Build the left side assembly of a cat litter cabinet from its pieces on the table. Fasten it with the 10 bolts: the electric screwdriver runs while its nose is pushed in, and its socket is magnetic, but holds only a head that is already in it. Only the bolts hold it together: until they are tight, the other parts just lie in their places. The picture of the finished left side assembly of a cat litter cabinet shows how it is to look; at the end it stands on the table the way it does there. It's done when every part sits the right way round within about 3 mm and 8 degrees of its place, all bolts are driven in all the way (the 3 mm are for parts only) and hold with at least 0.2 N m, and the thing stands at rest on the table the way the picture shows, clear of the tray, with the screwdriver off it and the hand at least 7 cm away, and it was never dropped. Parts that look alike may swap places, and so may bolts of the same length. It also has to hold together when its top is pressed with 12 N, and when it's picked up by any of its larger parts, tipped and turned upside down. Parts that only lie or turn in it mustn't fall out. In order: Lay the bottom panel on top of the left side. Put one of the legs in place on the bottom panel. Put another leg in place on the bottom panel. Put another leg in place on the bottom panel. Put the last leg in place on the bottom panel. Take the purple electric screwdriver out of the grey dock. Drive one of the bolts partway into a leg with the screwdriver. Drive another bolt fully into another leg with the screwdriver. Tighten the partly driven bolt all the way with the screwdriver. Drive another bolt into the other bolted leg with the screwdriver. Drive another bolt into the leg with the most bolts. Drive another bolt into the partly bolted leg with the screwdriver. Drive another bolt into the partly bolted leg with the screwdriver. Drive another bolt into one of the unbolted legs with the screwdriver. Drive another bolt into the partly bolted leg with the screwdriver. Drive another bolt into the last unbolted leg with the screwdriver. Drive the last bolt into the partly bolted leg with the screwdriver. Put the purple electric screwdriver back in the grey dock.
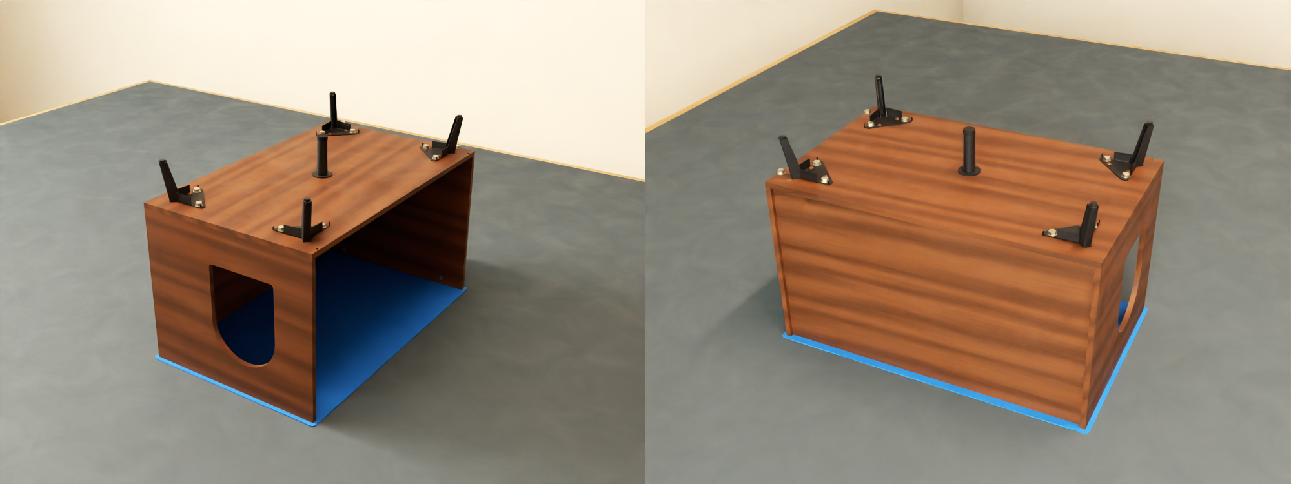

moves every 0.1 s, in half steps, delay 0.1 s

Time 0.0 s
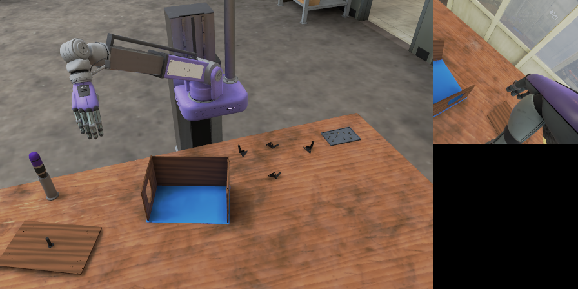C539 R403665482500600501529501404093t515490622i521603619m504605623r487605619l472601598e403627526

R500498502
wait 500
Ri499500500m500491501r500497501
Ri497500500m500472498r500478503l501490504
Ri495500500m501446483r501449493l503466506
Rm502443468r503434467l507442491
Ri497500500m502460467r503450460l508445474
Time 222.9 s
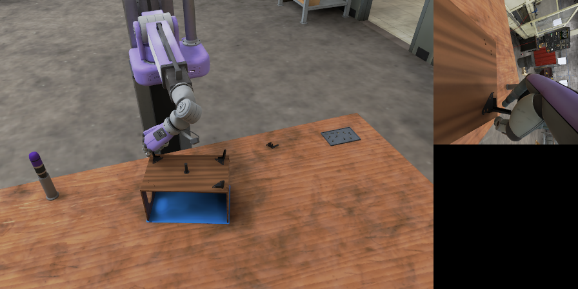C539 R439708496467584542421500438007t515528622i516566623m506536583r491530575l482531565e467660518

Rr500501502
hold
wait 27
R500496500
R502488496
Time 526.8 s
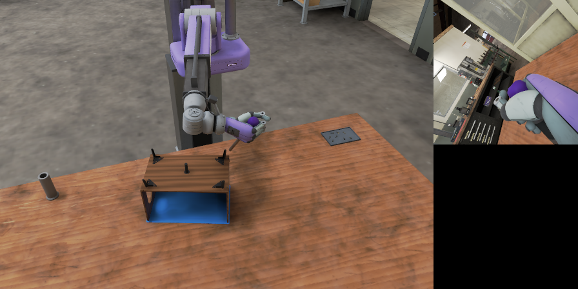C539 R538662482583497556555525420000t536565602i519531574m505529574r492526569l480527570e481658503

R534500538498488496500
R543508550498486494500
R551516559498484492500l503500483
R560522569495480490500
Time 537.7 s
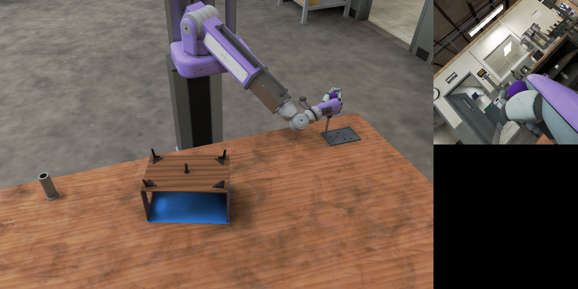C539 R625705586542489590586474457000t536565602i519531574m505529574r492526570l480527570e564709567

Rm501500499
hold
hold
hold
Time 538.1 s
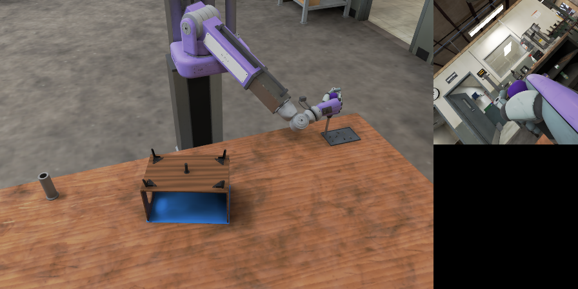C539 R625705586542489590586474457000t536565602i519531574m506529574r492526570l480527570e564708567

hold
hold
hold
Rt499504497
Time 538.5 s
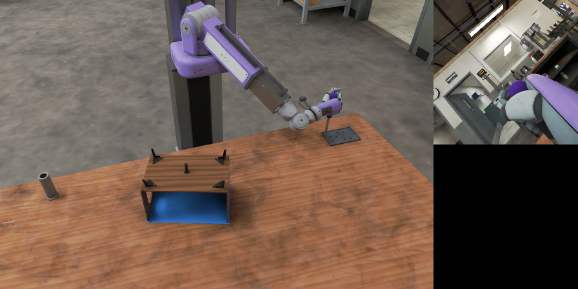C539 R625705586542489590586474457000t536565602i519531574m506529574r492526570l480527570e564708567

hold
hold
hold
Rm499501499
Rl503500483
hold
Rm500500499
Rt498505498
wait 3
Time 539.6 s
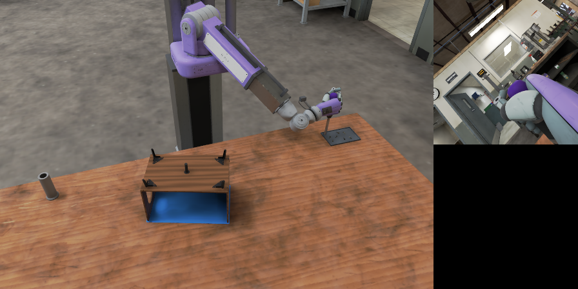C539 R625705586542489590586474457000t537565602i519531574m505529574r492526569l480527570e564708567

hold
R498496500
R498486500
R500476500t497505497
R504474496502500504500m501499499r499503484
R509484489509498510500
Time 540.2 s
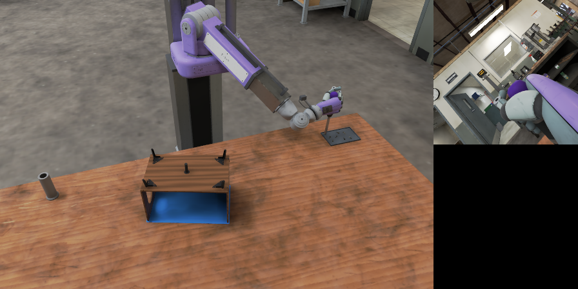C539 R626702586542489590586474457000t536565602i519531574m505529574r492526569l480527570e565706567

R517494479513498513500
R524502473517498517500
R532506466521498521500
R534510464523498523500m500500499r500503484
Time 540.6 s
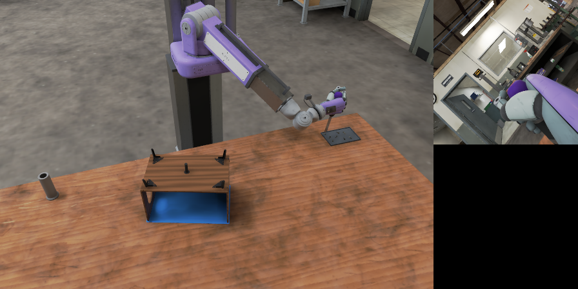C539 R630702581542484589589488456000t536565602i519531574m506528574r491526569l480527570e569705563

R536512460523498525500
R536512460523496525500
R540512458523496523500
R542514458523498525500m499500499
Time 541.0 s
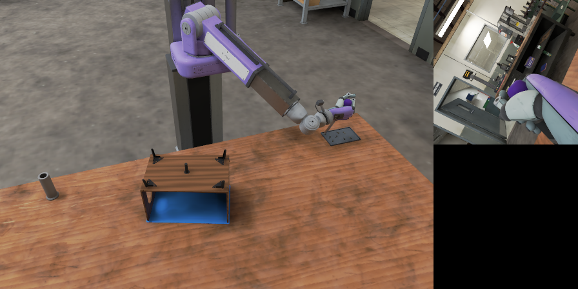C539 R638704573542475587591511459000t536565602i519531574m506529574r492526569l480527570e575707556

R540514460523498525500
R536512462523498525500
R534512464523498523500
R532512466521498521500
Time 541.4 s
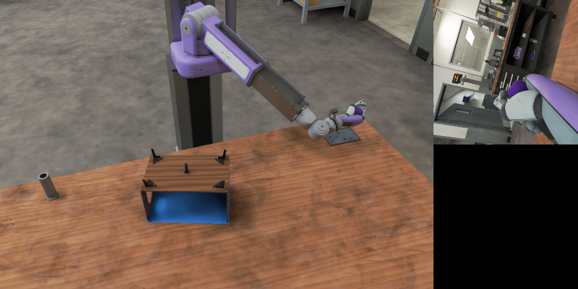C539 R646707565545468583588531464000t536565602i519531574m505529574r492526569l480527570e581707550

R525514475517498517500
R517516483513500515500
R508520492509500510500
R500524500504500506500m501501499
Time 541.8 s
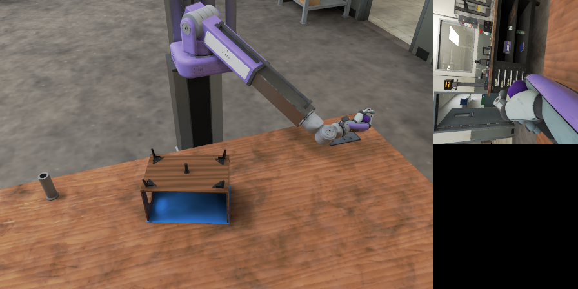C539 R652711558548462579583547471000t536565602i519531574m505529574r492526569l480527570e586710545

R496520502t498506497
R496514504
R496506504
R498500502498500502500
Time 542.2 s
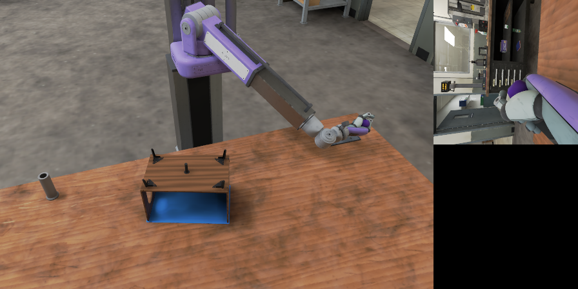C539 R652715559549462578583548472000t536565602i519531574m506529574r492526569l480527570e586713545

Rm500500499
hold
hold
hold
hold
Rm500499499
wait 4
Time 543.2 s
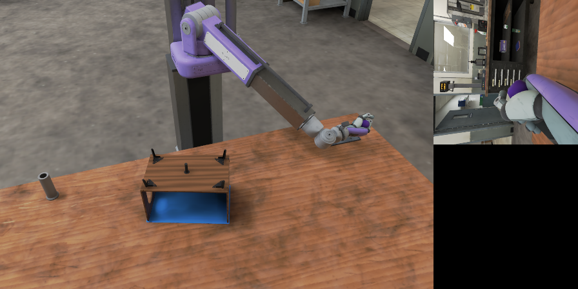C539 R652716559549462579583549472000t536565602i519531574m506529574r492526569l480527570e586713545

hold
Rm499500499
hold
hold
Rr500503484
hold
Rt498506496
Rm501500499
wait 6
Rm500501499
Rt498505497
hold
hold
hold
Rm500500499
hold
hold
hold
Rm500499499
hold
hold
R498498502
R496502498500504502500
R496506494502506504500
R500510494506506508500
R504514496509504510500
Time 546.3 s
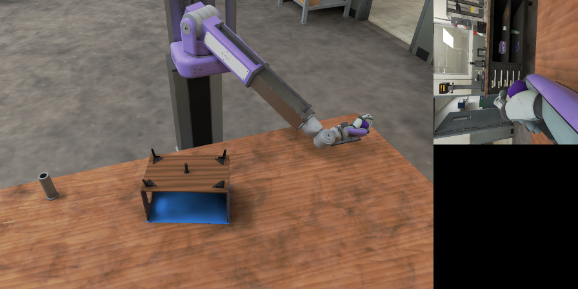C539 R652717558552462577581550470000t536565602i519531574m506529574r492526569l480527570e585714545

R504516496509500510500m499500499
R506518494511500511500
R506518494511500511500
R506516498509500510500
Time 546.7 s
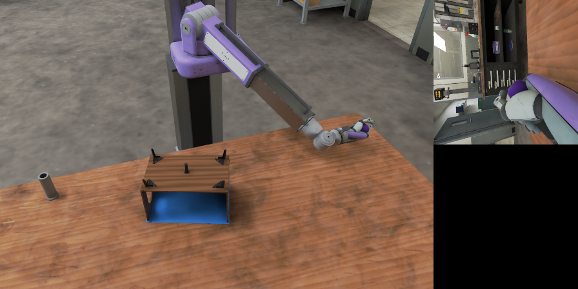C539 R654721556555460573577559474000t536565602i519531574m505529574r492526569l480527570e586716545

R502512498506500508500
R500510498506500506500t498504497m501500499
hold
R498500500500502502500
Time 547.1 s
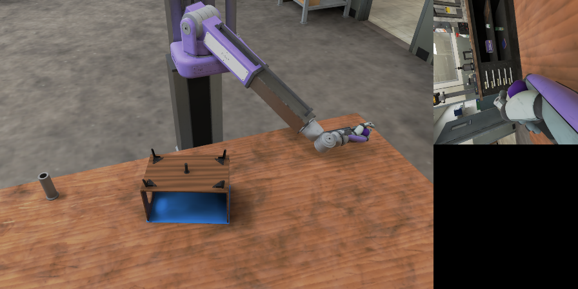C539 R655724555557459571573565478000t536565601i519531573m505529574r492526570l480527570e587718544

hold
Rt498504498
Rm500501499
hold
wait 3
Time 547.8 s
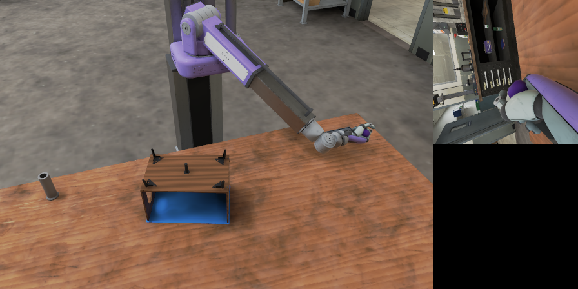C539 R655725555558459571573565478000t536565602i519531573m506529574r491526569l480527570e587718544

hold
Rm500500499
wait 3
Rm500499499
Ri500499488
hold
hold
Rr499503484
hold
hold
Rt498505498
hold
hold
Ri501499488
Rr500503484
hold
Rm499500499
hold
R498498504500498500500
R500496506498496498500
R500496508498496498500
Rm501501499
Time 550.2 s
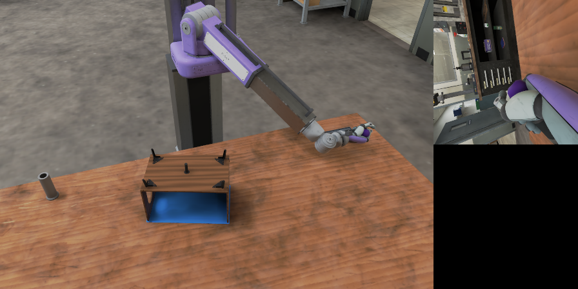C539 R655724556557459572573565479000t536565602i519531574m505529574r492526570l480527570e588718544

R496498502
R496498502500500500500
R496500500
R498504498502500502500
R500506498504500504500
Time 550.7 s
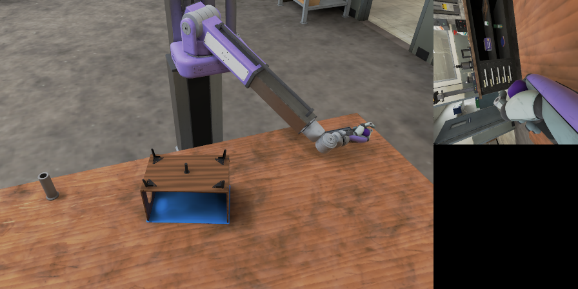C539 R655725556556459572573565480000t536565602i519531573m506529574r492526570l480527570e588718543

R502508498506500506500m500500499
R502506498504500506500
hold
R498496500
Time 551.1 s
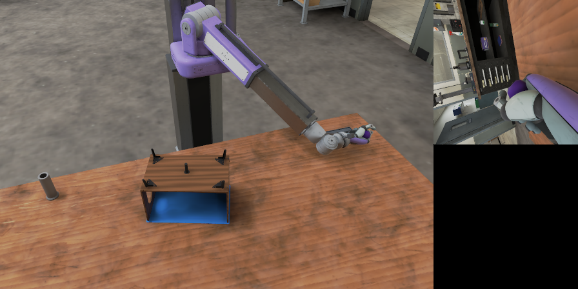C539 R656727555557459571571569483000t536565602i519531573m506529574r492526570l480527570e589719543

Rm500499499
hold
hold
hold
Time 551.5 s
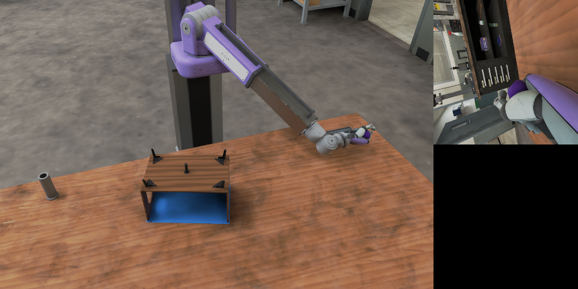C539 R656726555558459570571568482000t536565602i519531574m506529574r492526570l480527570e589719543

Rt497505496
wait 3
Rt498505498
hold
hold
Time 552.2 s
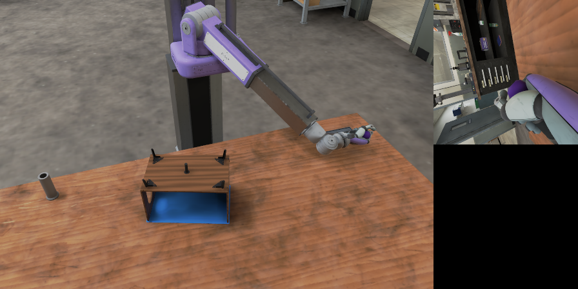C539 R656726555558459570571568482000t536565601i519531574m506529574r492526570l480527570e589719543

R498492500m500500499
R500490500t498505497
R500490498
R498482502496500496500
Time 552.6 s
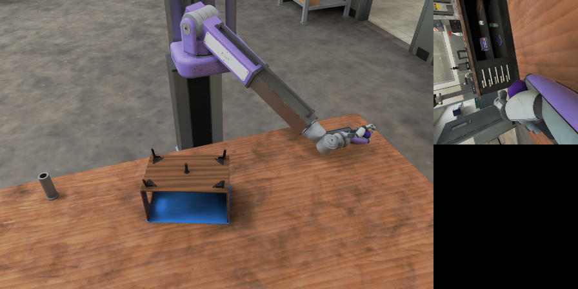C539 R656726555558459570571568482000t536565602i519531574m506529574r492526569l480527570e589718542

R492468506492500492500
R491460511489500491500
R489458511489500489500
R490468509491500490500m500501499
